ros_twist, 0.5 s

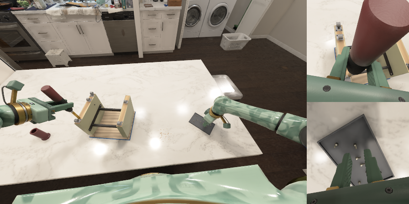R 397 -380 38, 0 0 -100, -47 88 0, 22. L 429 326 309, 68 -40 -61, -51 -86 0, 29. Base. Camera 117 -8 680, 60 -6 -79, -11 -99 0

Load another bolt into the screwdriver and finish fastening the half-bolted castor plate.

right_twist: {linear: {x: 0.000, y: -0.004, z: -0.037}, angular: {x: 0.00, y: 0.00, z: 0.03}}
right_gripper: {position: 0.007}
left_twist: {linear: {x: -0.001, y: 0.000, z: -0.002}, angular: {x: 0.00, y: 0.00, z: 0.00}}
left_gripper: {position: 0.000}
cmd_vel: {linear: {x: 0.000, y: 0.000}, angular: {z: 0.000}}
